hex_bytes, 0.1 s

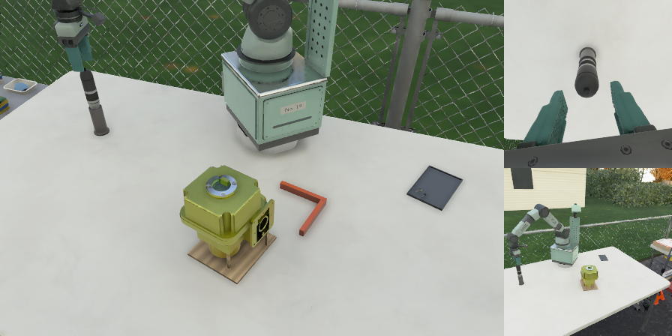R -479 569 1139, 0 100 0, -9 0 -100, 55. Camera 810, 0 65 76, 100 0 0

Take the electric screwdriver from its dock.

80080081A80080080069B
